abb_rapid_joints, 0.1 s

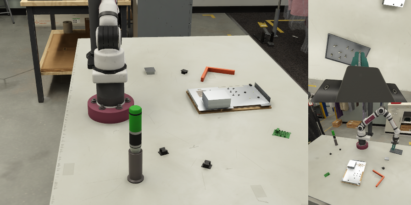R joints -88 43 100 -11 42 71, 16 416 797, 0 0 -100, 10 -100 0, 6. Camera 1 -1324 1496, 11 88 -47, 99 -11 2
MoveAbsJ [-87.8,43.3,100.3,-10.8,42.2,70.8], vmax, fine, tool0;
g_MoveTo 6.2;

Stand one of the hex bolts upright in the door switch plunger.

MoveAbsJ [-84.3,40.0,100.9,-8.3,47.9,64.6], vmax, fine, tool0;
g_MoveTo 3.6;
